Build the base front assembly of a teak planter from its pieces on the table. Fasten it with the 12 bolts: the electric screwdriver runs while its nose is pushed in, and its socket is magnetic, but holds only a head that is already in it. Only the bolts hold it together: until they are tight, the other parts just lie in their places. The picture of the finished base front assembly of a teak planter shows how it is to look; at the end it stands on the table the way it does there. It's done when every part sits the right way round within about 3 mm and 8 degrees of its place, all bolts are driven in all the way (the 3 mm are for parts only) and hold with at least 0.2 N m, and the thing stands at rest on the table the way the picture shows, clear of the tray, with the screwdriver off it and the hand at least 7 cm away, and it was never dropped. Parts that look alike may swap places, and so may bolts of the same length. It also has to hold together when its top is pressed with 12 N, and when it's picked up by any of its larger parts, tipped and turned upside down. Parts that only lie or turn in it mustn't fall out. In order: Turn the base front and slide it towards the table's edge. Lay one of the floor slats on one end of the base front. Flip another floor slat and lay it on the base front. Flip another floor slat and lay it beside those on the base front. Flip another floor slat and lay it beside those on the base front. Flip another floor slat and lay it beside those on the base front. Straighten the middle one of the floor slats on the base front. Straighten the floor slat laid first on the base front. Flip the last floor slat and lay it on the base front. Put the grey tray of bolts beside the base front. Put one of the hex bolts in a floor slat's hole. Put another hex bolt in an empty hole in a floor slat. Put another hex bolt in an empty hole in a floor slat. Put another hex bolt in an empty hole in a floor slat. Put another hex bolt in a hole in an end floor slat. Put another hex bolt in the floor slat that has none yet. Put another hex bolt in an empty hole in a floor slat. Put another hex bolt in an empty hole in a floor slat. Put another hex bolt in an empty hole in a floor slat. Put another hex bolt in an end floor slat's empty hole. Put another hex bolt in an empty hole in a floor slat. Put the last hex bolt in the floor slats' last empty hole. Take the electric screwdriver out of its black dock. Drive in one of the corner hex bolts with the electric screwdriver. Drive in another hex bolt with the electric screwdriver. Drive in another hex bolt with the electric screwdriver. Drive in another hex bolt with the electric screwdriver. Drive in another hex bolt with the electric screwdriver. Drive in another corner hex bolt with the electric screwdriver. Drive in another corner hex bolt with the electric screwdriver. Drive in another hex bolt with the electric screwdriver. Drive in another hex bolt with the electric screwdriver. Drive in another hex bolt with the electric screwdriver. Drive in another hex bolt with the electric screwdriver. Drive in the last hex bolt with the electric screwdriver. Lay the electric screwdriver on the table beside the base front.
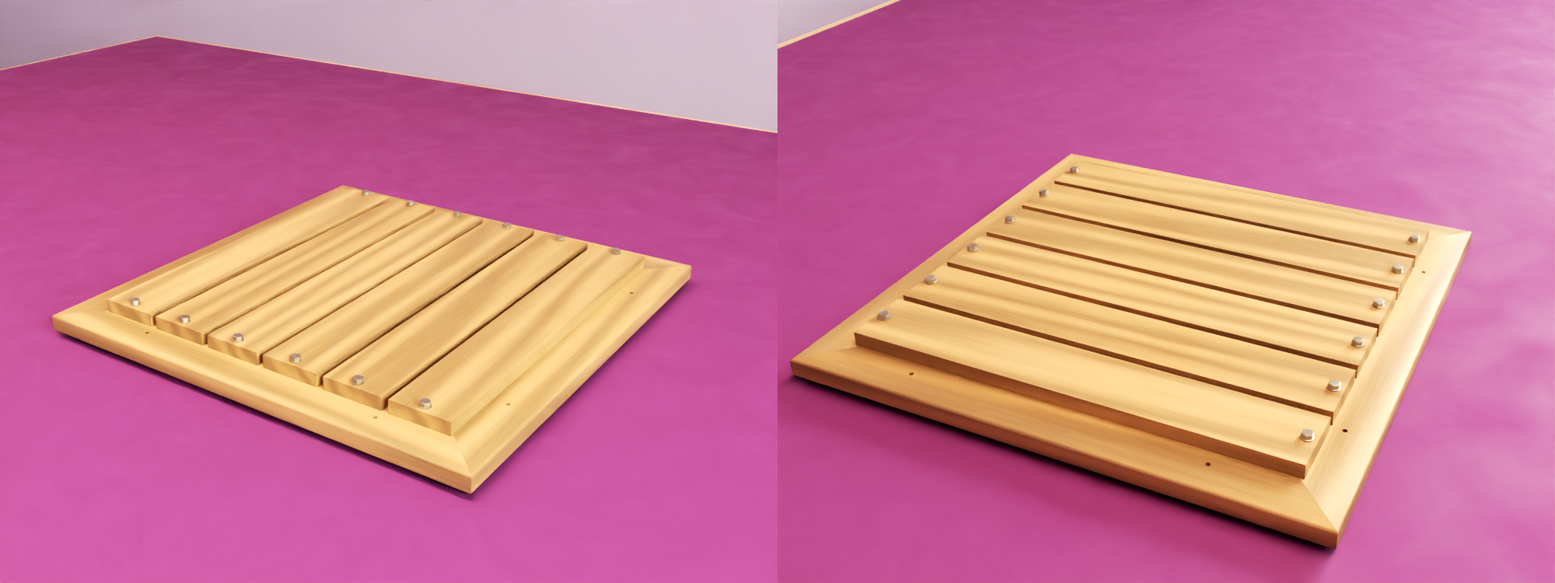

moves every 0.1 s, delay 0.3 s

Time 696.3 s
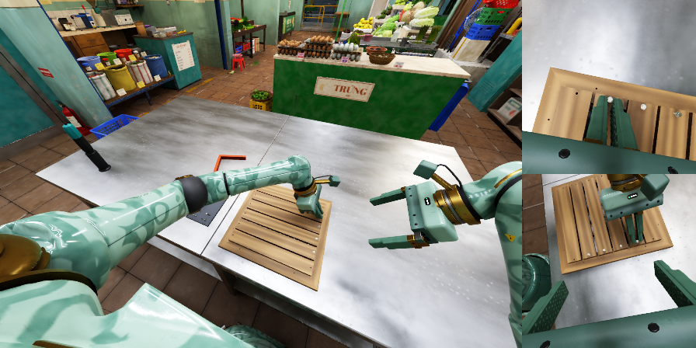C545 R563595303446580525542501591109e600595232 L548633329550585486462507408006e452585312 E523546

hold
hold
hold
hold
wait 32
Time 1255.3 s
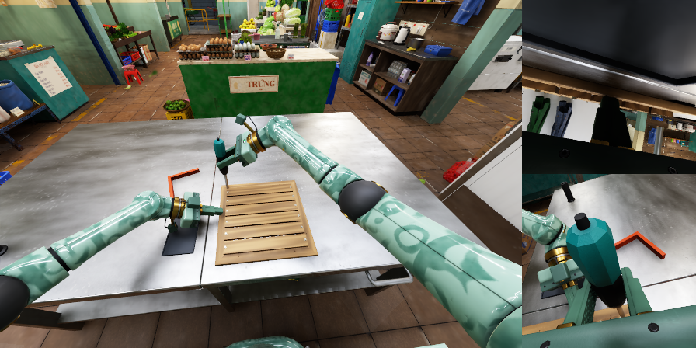C544 R460597359413549494494501600032e549575302 L461636333583551523474500596000e387587257 E494545

hold
L500502499
L500503499
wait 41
R500501499
R500504497
R499506496
R500506496
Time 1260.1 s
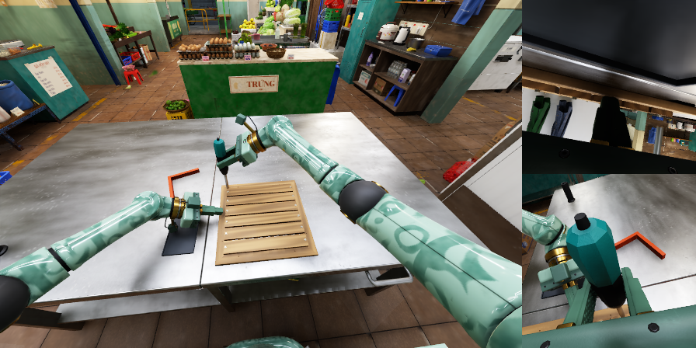C544 R460597359413549494494501600032e549576302 L461636333583551523474500596000e387587257 E494545

R500506498
R500506499
R500506500
R500507499
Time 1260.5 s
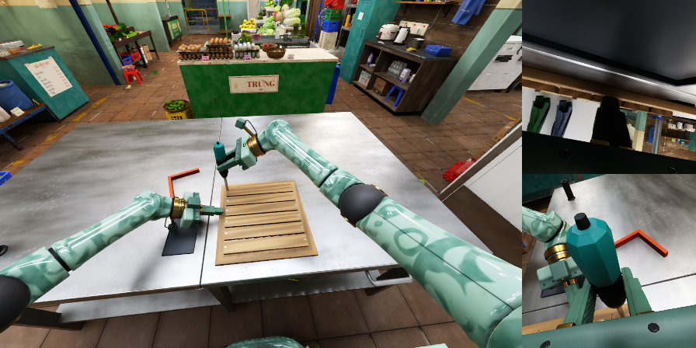C544 R460600358413549494494501600032e550578301 L461636333583551523474500596000e387587257 E494545

hold
hold
R500505499
R500505499
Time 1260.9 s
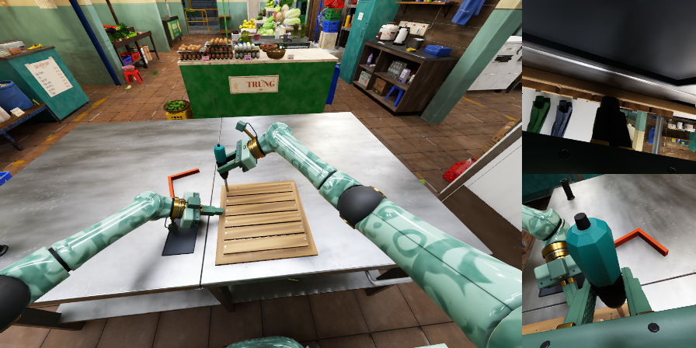C544 R460601358412548495494500600032e549578301 L461636333583551523474500596000e387587258 E494545

hold
R500505500
hold
R500505500
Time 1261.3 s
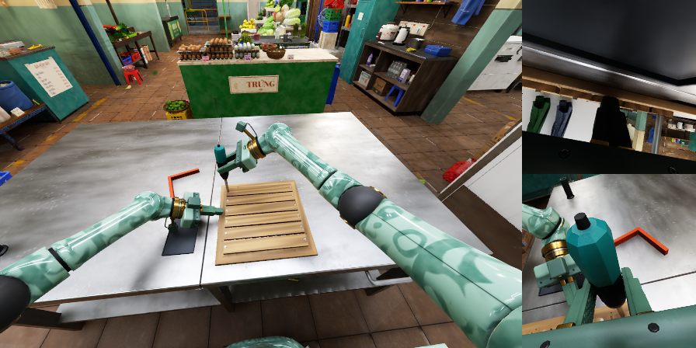C544 R460601358413548494494500600032e549578301 L461636333583551523474500596000e387587257 E494545

hold
R500505500
R500505500
R500506500
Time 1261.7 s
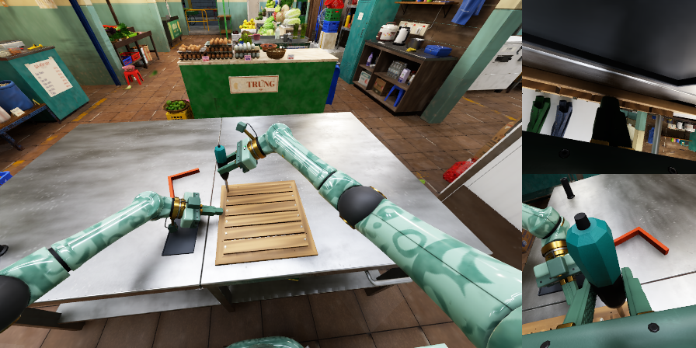C544 R460602358413548495494500600032e549578301 L461636333583551523474500596000e387587258 E494545

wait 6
R500507500
hold
R500506499
hold
hold
R500507500
hold
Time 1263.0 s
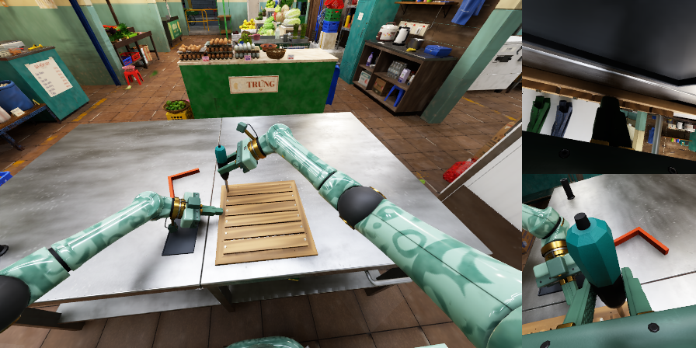C544 R460602358412548495494500600032e549579301 L461636333583551523474500596000e387587258 E494545

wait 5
Re481514489
hold
L499503500
hold
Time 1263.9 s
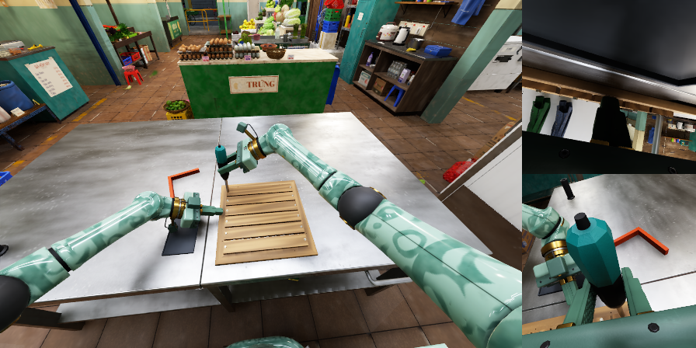C544 R460602358413548494493500600032e546580299 L461636333583551523474500596000e387587258 E494545

R500505500
R501501500
R501495500
R501489500
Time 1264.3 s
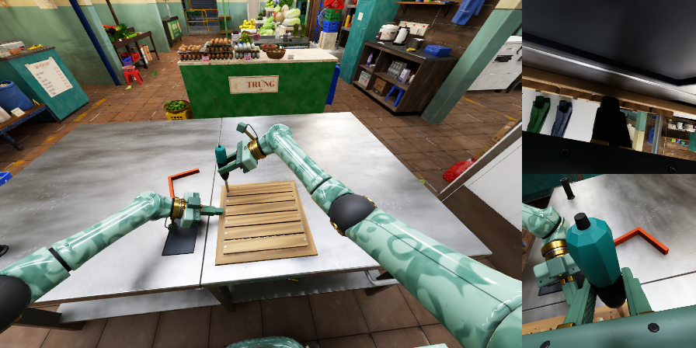C544 R460602358412548494494500600032e545582298 L461636333583551523474500596000e387587258 E494545

R501485500
R501483498
R501491489
R502497477
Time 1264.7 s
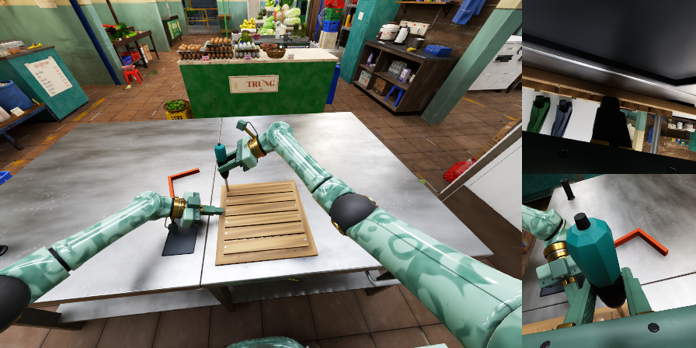C544 R461598358413549494494501600032e546581299 L461636333583551523474500596000e387587257 E494545

R503500467
R502500461
R502500459
R503500458
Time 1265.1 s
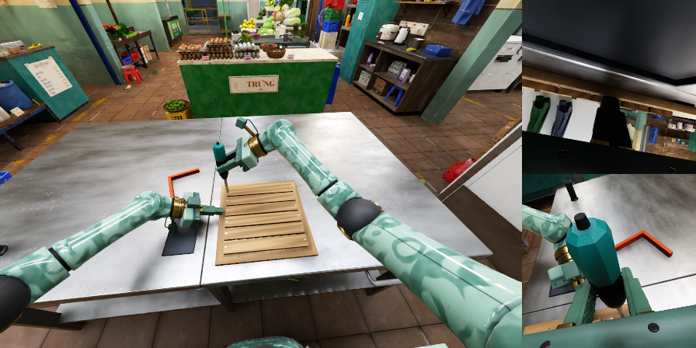C544 R461596351413549495494500600032e549584297 L461636333583551523474500597000e387587257 E494545

R504499458499499500500
R503499458
R503500458
R503501457e512516481
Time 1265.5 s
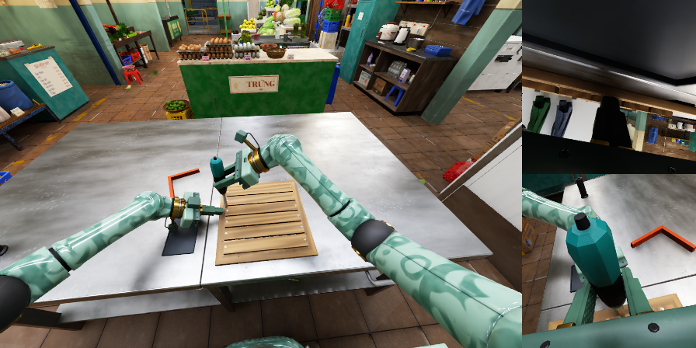C544 R463596335413549495495500600032e558594290 L461636333583551523474500597000e387587257 E494545

R504500458
R504500459
R503500466
R502499478
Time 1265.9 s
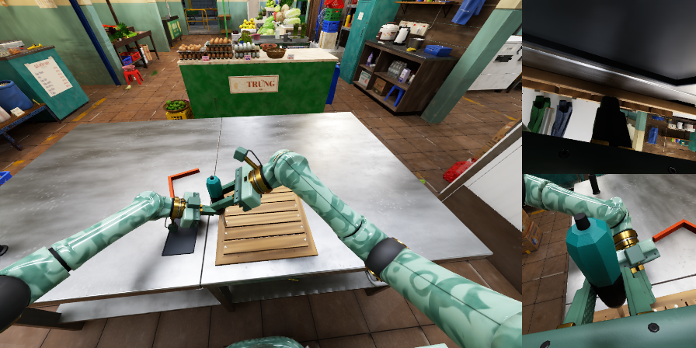C544 R464596315413549495494501600032e566602281 L461636333583551523474500596000e387587257 E494545

R501499489
hold
hold
hold
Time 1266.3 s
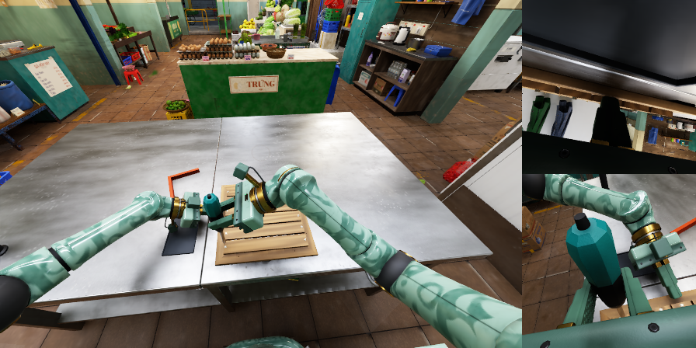C544 R466596305413549494494501600032e569604277 L461636333583551523474500596000e387587257 E494545

hold
R500499499
hold
hold
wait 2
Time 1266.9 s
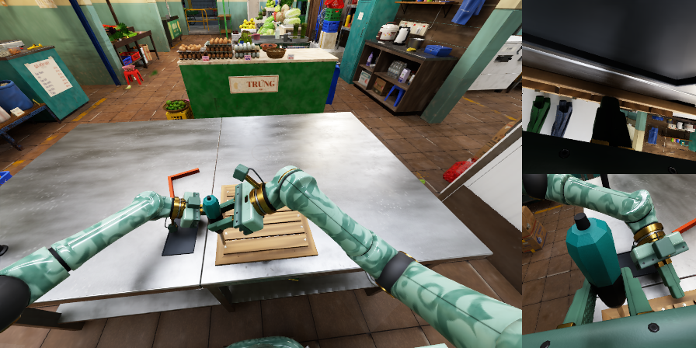C544 R466597304413549494494501600032e569604277 L461636333583551523474500596000e387587257 E494545

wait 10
R500501500
R500503500
R500504500
R500504500
R500505500
R500505500
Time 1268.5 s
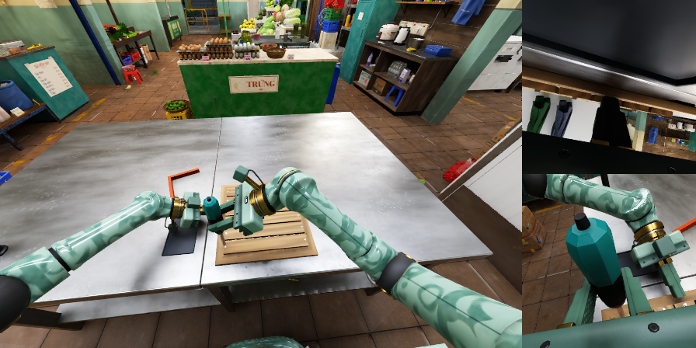C544 R465598304413549494494501600032e569605276 L461636333583551523474500596000e387587257 E494545

R501505500
R501505499
R500505499
R500505500
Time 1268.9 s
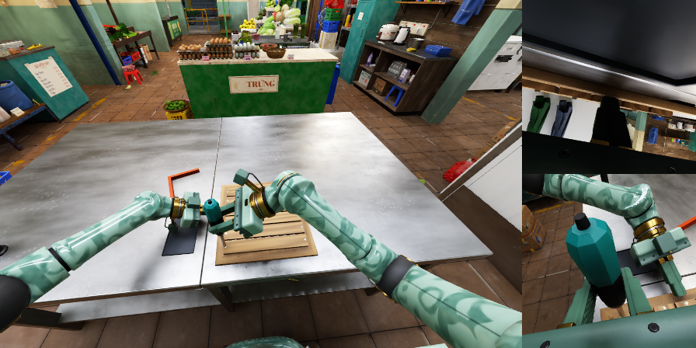C544 R465600304413549494494501600032e569605275 L461636333583551523474500596000e387587257 E494545

R500504500
hold
hold
R499504499
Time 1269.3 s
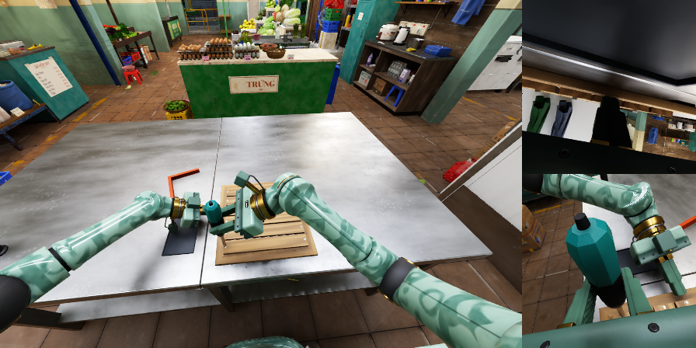C544 R466601305413549495494500600032e569606274 L461636333583551523474500596000e387587258 E494545

hold
hold
R500504502
hold
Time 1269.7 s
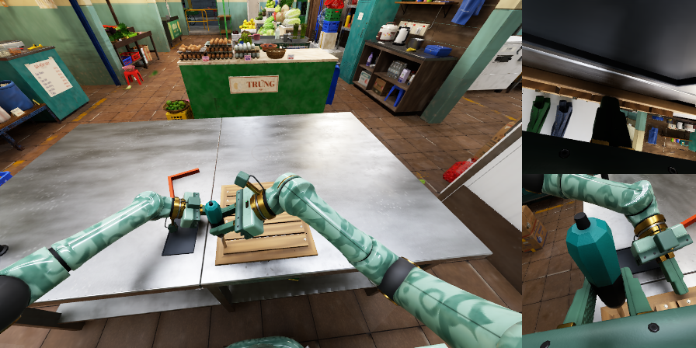C544 R466601304413549493493502600031e570606274 L461636333583551523474500596000e387587258 E494545

hold
R501504501
hold
R500504501
R500505501
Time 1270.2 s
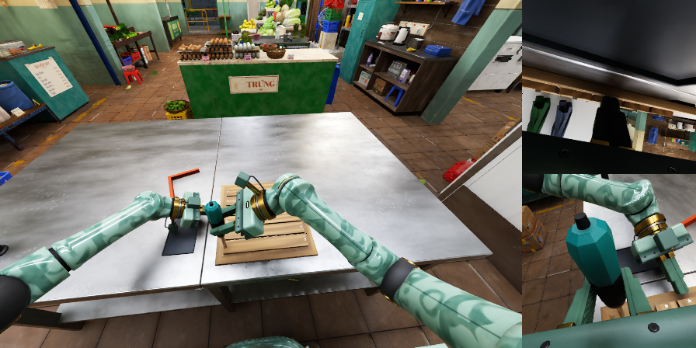C544 R466602304413549493493502600032e570606274 L461636333583551523474500596000e387587258 E494545

hold
hold
hold
hold
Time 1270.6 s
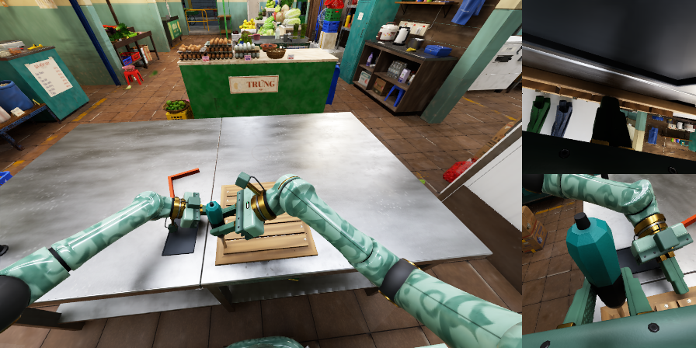C544 R466602304413548494494502600032e570606274 L461636333583551523474500596000e387587258 E494545

R500505501
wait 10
Re542448549
hold
R505507504
hold
hold
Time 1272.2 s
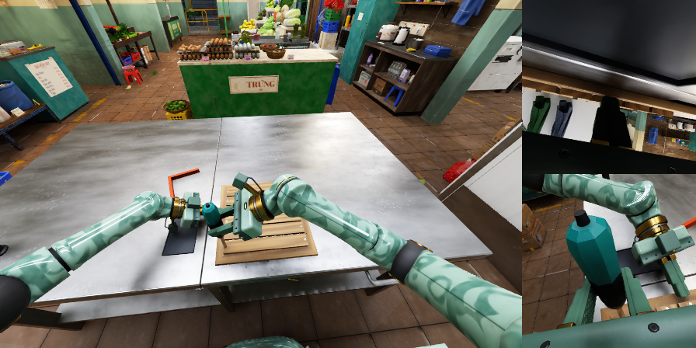C544 R465602304412547493494502600032e580594285 L461636333583551523474500596000e387587257 E494545

hold
hold
hold
hold
hold
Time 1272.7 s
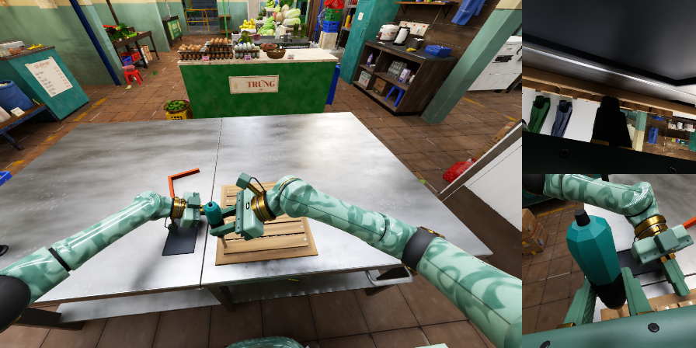C544 R465602304412546494494502600032e581594285 L461636333583551523474500596000e387587258 E494545

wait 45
R502504502
R502502502
R502498502
R502494502
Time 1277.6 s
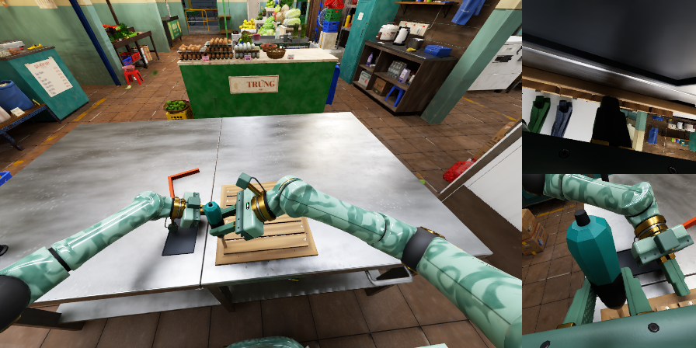C544 R465602304412547494494502600032e581593286 L461636333583551523474500596000e387587258 E494545

R502491502
R502485502
R502487501
R503491500
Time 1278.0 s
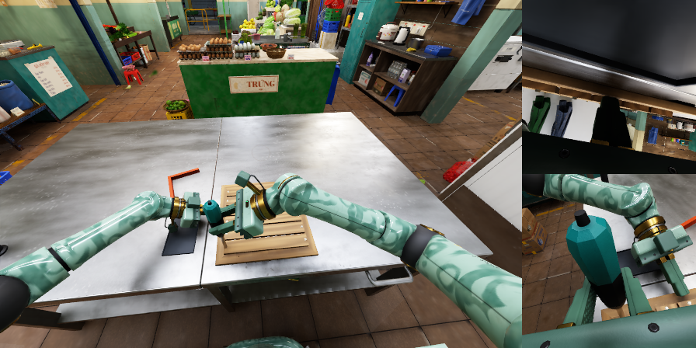C544 R466600304413548494494502600032e580592287 L461636333583551523474500596000e387587257 E494545

R508493500 L500500499
R514494500 L500496499
R520495501 L501487500
R524496502 L501478500500500500540
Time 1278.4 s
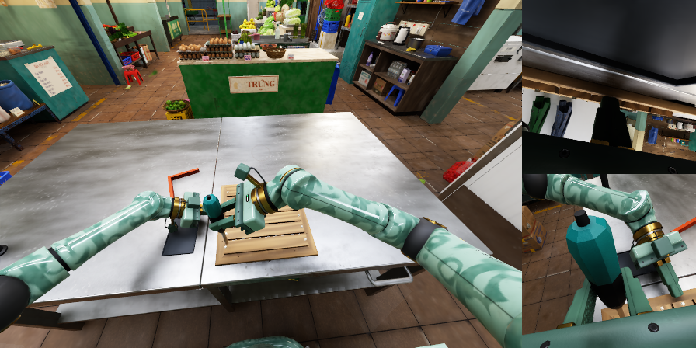C544 R467595305413549494494501600032e582589289 L461636333583551523474500597000e387587257 E494545

R526496503 L499475499503503502540
R527497503 L497477499509506504540
R527496502 L495481498516512506540
R527496501 L493485497523517509540
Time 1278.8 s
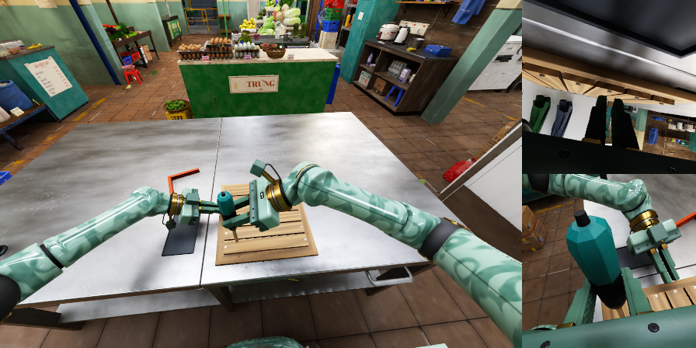C544 R477594306413549494494501600032e591586286 L461628333583552522475498597039e384583258 E494545

R527495501 L492488496527520511533
R527496502 L492489496528521512500
R526496502 L492489495528522512500
R524497501 L492489495528522512500
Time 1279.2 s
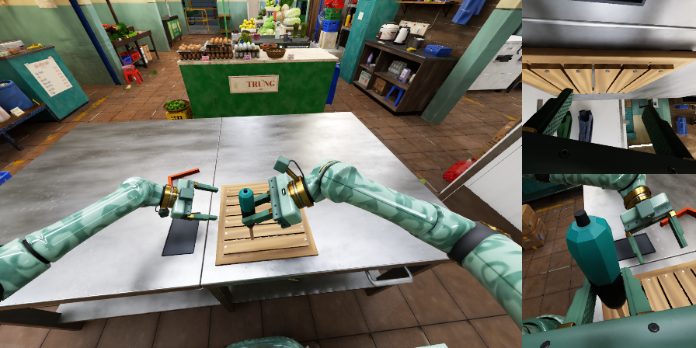C544 R488592307413549494494501600032e601582282 L458622332580556521499467594110e381580257 E494545

R523496502 L492489495527523511500
R525494503 L491488496527524511500
R528493503 L491488497526524511500
R529494502 L491488496526524511500
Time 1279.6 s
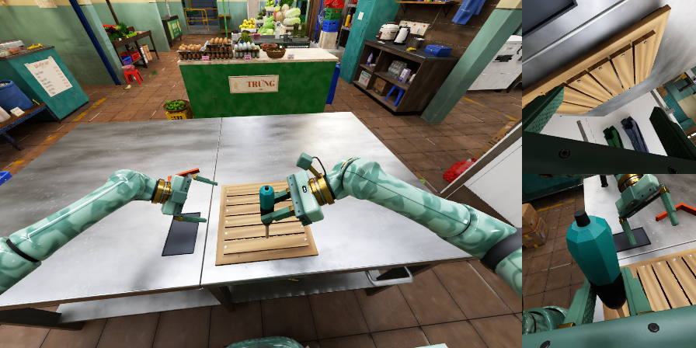C544 R499591308413549494494501600032e609578277 L454618331576562519535435568110e379578256 E494545

R528496501 L492487496526525510500
R529496500 L492487496526526510500
R529497501 L493487496525526510500
R527498501 L493488496524526510500
